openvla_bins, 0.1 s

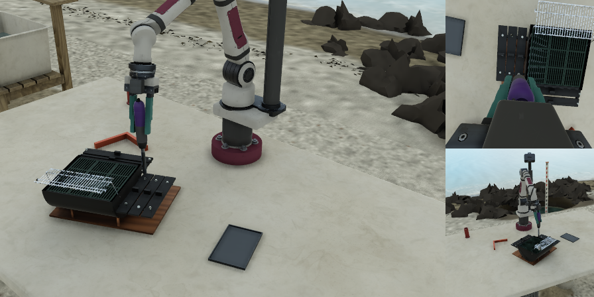R -218 -52 1328, -7 97 25, -97 -12 21, 29. Camera 839, 1 -87 -49

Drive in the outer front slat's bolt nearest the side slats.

127 116 130 128 128 128 1
